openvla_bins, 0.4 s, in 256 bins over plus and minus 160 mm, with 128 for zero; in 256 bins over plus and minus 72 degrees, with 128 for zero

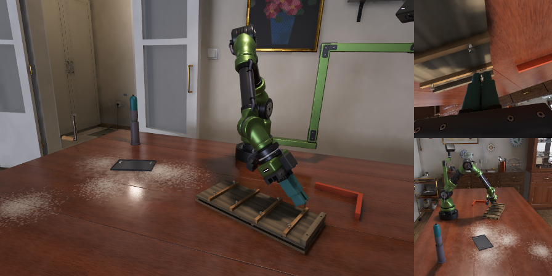R 235 153 634, 54 83 -13, 65 -31 69, 6. Camera 371, 3 -96 -27

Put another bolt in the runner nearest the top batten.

129 132 129 127 128 128 0
